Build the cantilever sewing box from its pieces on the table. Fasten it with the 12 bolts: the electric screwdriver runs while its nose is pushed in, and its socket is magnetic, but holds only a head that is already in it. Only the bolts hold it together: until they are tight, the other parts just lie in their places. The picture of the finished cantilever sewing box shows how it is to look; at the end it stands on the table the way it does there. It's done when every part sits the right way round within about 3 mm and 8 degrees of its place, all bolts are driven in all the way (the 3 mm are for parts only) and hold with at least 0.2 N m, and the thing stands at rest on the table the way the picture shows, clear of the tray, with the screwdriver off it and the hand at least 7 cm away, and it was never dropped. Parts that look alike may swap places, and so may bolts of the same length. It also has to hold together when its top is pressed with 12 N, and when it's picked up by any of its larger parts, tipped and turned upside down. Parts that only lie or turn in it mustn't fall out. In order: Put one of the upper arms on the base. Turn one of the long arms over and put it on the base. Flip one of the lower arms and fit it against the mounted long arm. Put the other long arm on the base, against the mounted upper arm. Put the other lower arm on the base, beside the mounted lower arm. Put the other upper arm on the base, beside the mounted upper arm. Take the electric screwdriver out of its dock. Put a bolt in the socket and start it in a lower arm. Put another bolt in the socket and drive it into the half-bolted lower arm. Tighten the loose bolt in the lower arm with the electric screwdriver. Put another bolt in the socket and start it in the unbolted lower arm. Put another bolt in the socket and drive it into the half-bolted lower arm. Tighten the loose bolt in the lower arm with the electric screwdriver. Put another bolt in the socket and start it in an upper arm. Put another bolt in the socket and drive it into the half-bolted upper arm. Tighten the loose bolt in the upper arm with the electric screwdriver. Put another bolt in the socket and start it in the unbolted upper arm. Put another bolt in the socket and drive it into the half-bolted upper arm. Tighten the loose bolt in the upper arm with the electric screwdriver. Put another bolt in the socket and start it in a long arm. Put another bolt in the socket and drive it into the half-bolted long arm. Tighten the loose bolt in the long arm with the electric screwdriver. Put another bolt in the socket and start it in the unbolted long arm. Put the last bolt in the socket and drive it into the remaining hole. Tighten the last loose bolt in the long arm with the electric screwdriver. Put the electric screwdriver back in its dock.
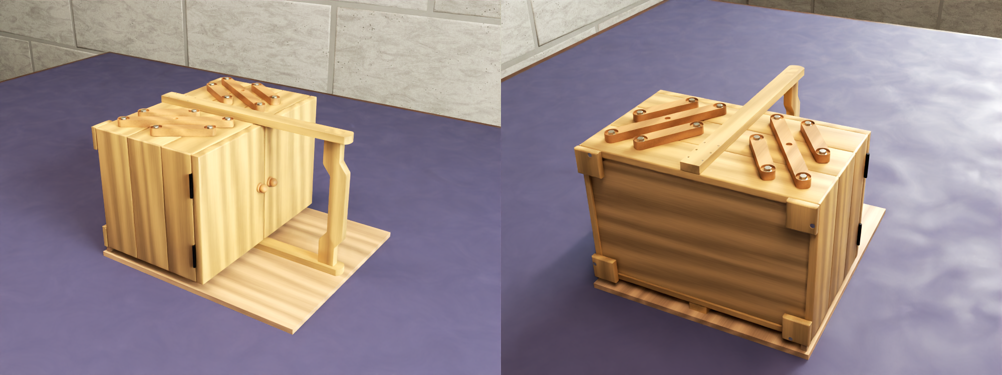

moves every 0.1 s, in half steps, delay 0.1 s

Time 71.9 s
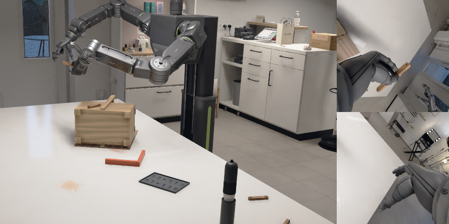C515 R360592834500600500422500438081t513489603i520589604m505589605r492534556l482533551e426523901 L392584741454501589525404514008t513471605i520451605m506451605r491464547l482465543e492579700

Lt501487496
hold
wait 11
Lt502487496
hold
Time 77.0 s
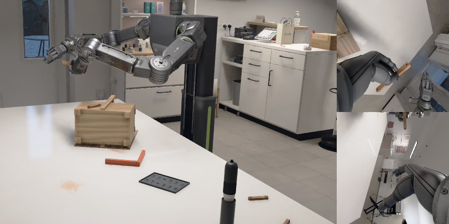C515 R352588786433568471510469405081t513489603i520589604m505589605r492534556l482533551e415568886 L391583741452501588523403513008t513471604i520451605m506451605r491464547l482465543e492579700

R630404289485474420500e425426354
R640400313499474429500e439406357
R644400341512478439500e454390364
R644406370521482450500e472380375 Le497500500
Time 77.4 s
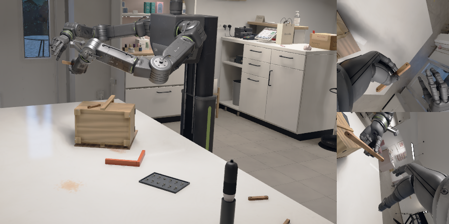C515 R375574754472587461508461408081t513489603i520589604m505589605r492534556l482533551e404555863 L392583741452501588523403513008t513471605i520451605m506451605r491464547l482465543e492579700

R639412399527486458500e489376387
R628420423531492468500e503376398
R615432444533496474500e515382411
R600442460532500481500e525390421
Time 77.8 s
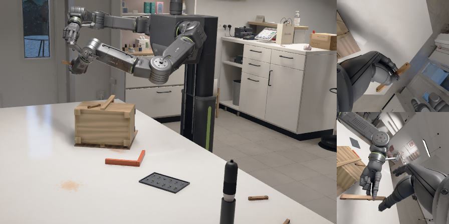C515 R397561739493597475506476403081t513489603i520589604m505589605r492534556l482533551e403534846 L392583740453500588523403513008t513471605i520451605m506451605r491464547l482465543e492578700

R584452473531504487500e530402433
R571460482529508489500e533414444
R558466489524510494500e532426456
R545472496521510496500
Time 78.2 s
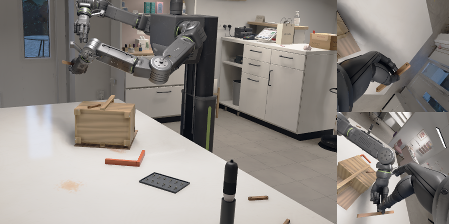C515 R409554735500600492502492400081t513489603i520589604m505589605r492534556l482533551e408519836 L392583740453500588523403513008t513471604i520451605m506451605r491464547l482465543e492578700

R534478498516508499500e526454472
R523484501510506499500 Li499506498
R514490500506502500500 Lt501488496
hold
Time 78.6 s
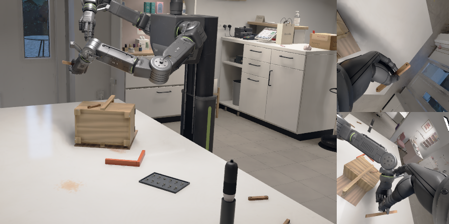C515 R414552735500600499498499400081t513489603i520589604m505589605r492534556l482533551e411513833 L392583740453500588523403513008t513471604i520451605m506451605r491464547l482465543e492579700

hold
hold
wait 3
R503506503
R503518503
